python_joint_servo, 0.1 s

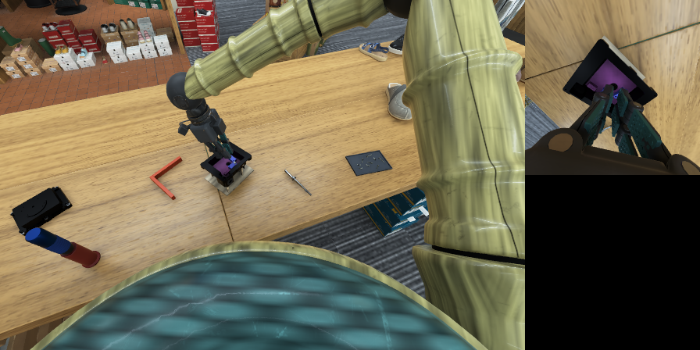R joints 117 1 61 103 -69 -74 10, 598 159 126, 4 -25 -97, 98 -17 8, 10. Torso joints 579. Base. Camera 123 4 658, 59 3 -81, 6 -100 0
arm.servo_j([2.036, 0.023, 1.068, 1.801, -1.213, -1.285, 0.171])
arm.gripper.move(0.010)
torso.move(0.579)
base.move(0.000, 0.000, 0.000)

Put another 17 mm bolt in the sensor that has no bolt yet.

arm.servo_j([2.037, 0.025, 1.068, 1.803, -1.212, -1.286, 0.170])
arm.gripper.move(0.015)
